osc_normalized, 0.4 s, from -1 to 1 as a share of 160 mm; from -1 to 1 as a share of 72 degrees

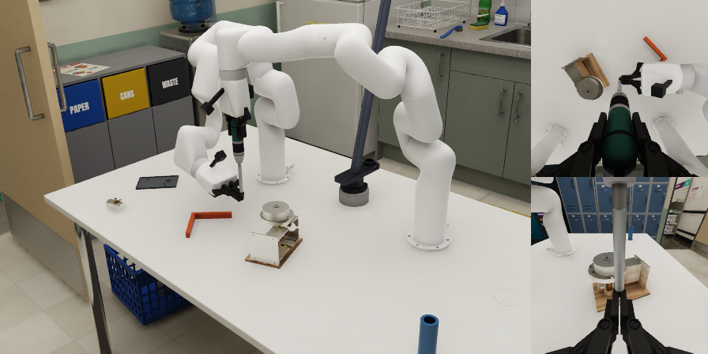R 402 -128 135, 0 98 -19, 100 0 0, 2. L 403 -104 350, 0 0 -100, -10 -99 0, 33. Camera 1446 1161 953, -61 -67 -42, -73 69 -5

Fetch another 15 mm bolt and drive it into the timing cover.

[0.001, -0.009, -0.001, 0.000, 0.000, 0.000, 0.62, 0.000, 0.000, 0.005, 0.000, 0.000, 0.000, 1.00]
